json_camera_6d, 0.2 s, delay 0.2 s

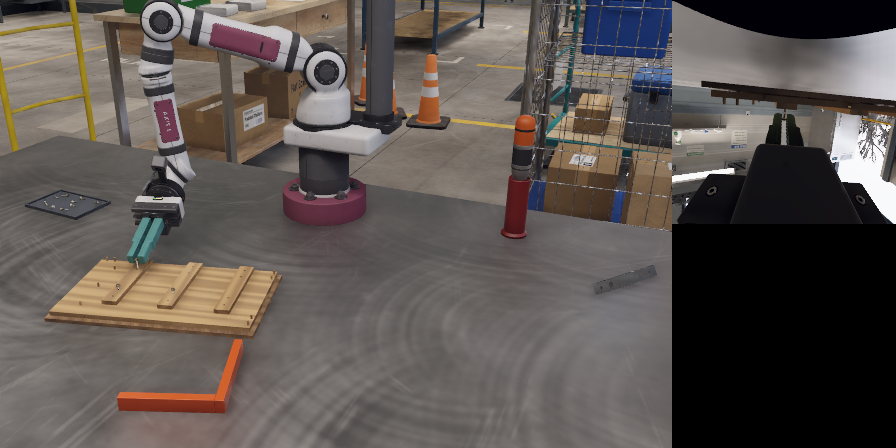R -326 51 1144, -8 63 -77, 100 3 -8, 6. Camera 1318, -1 -91 -41
{"arm": {"position": [-0.326, 0.051, 1.144], "rotation": [0.026, 0.775, 0.631, 0.996, 0.034, -0.082], "gripper": 0.006}}

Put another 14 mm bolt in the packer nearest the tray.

{"arm": {"position": [-0.328, 0.053, 1.144], "rotation": [0.026, 0.775, 0.632, 0.996, 0.034, -0.082], "gripper": 0.000}}
